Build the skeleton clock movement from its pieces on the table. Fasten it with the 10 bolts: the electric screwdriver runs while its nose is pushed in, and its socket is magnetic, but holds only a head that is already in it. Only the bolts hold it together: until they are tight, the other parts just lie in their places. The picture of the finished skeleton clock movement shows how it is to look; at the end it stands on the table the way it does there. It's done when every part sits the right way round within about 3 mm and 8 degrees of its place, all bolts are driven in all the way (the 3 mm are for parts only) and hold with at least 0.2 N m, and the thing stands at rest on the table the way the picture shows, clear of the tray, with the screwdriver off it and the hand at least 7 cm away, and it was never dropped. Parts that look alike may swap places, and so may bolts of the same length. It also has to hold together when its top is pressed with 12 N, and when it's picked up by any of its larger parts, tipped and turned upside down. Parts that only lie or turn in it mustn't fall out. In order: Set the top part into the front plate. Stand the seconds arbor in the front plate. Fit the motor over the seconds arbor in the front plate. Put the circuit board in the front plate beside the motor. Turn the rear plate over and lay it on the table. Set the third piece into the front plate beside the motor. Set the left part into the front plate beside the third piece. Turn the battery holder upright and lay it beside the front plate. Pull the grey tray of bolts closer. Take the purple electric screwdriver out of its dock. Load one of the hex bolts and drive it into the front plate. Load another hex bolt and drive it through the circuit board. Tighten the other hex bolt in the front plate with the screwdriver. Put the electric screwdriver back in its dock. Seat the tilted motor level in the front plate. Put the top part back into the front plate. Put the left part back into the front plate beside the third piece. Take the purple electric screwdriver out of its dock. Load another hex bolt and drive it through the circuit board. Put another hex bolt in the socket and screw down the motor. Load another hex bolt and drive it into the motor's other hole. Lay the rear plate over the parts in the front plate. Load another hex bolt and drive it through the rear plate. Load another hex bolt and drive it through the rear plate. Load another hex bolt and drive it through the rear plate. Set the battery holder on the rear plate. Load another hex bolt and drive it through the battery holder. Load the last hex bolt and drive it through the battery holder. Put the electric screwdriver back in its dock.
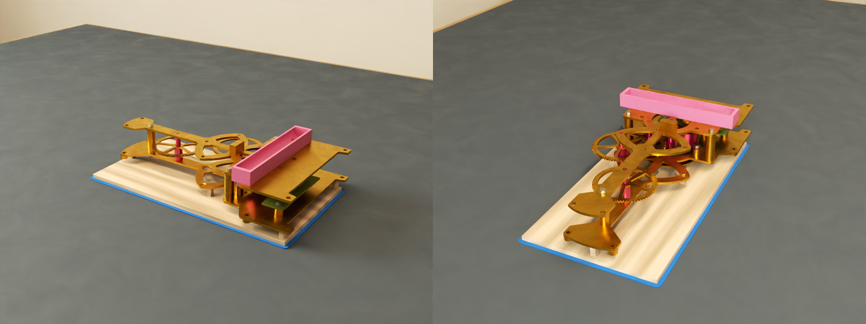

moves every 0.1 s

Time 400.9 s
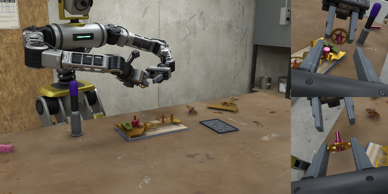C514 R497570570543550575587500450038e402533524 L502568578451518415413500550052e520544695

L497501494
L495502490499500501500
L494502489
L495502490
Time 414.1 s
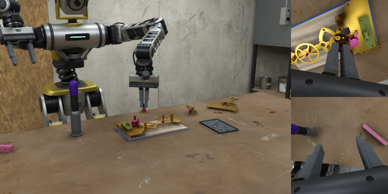C514 R392540518529591470428500430057e308508553 L499588537498600500401498515006e513512606

L502517492
L501510497
hold
L500500500
hold
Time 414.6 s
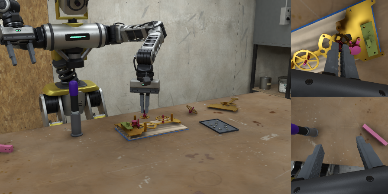C514 R392540518529591470428500430057e308508553 L499591536498600499401498514006e512516605

hold
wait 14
L499504501
L498513501
L498519501
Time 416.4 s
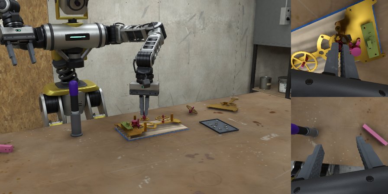C514 R392540518529591470428500430057e308508553 L498595536498600499401498514006e512517604

L499519500
L500514500
L500510500
L500506500
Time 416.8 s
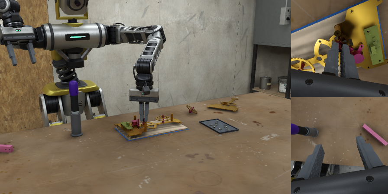C514 R392540518529591470428500430057e308508553 L498600536498600499401498514006e511521604

hold
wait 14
L500501500
L500502500501499500500
hold
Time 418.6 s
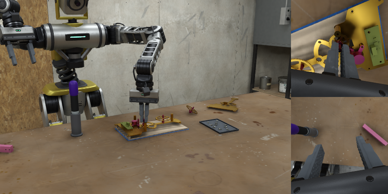C514 R392540518529591470428500430057e308508553 L498601536498600499401498514006e511521603

hold
L500500501
L499500501
L499500501498500498500
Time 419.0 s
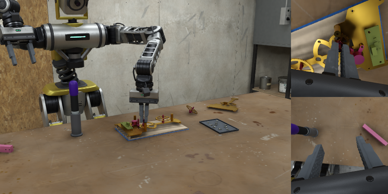C514 R392540518529591470428500430057e308508553 L498601536498600500401498513006e511521603

L499500501496500495500e501490501
L500500501496500494500
L499500500497500495500
L499501501498500497500
